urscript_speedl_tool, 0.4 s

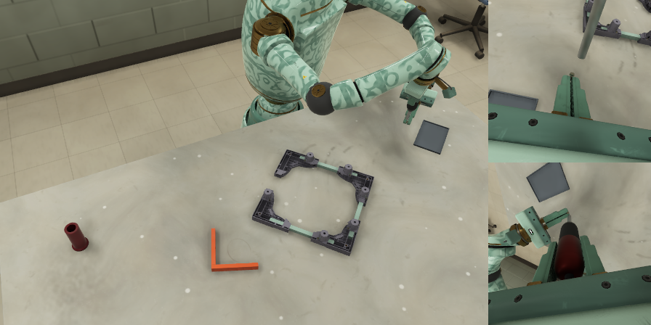R 518 811 979, 19 91 37, -58 41 -70, 32. L 568 985 1059, -38 61 -70, -88 0 48, 2. Base. Camera 1086, 0 75 66, 100 0 0

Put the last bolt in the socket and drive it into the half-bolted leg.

speedl(in_tool([0.000, -0.004, 0.019, 0.00, 0.00, 0.00]), a=5) # right
rq_move(255) # right
speedl(in_tool([0.000, 0.000, 0.000, 0.00, 0.00, 0.00]), a=5) # left
rq_move(255) # left
set_base([0.000, 0.000, 0.000])
